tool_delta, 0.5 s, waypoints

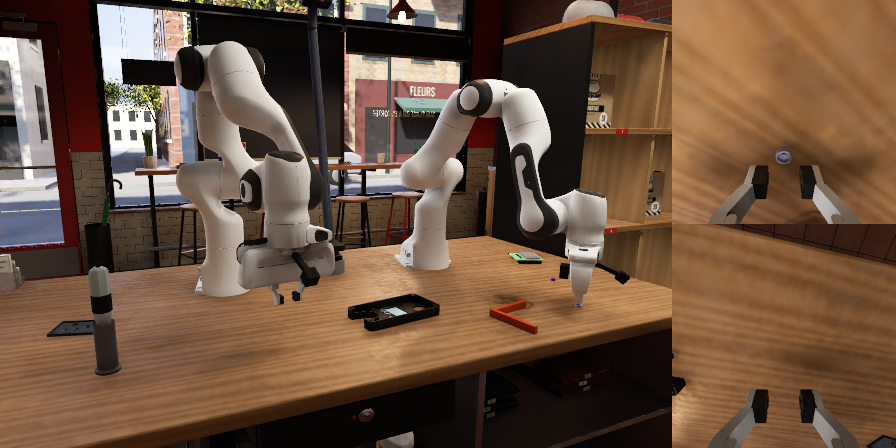R -97 310 866, -1 100 0, -85 -1 -53, 26. L 658 417 1167, 0 100 0, -51 0 -86, 26. Camera 451, 0 18 98, 100 0 0

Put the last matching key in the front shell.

L501500516500500500500
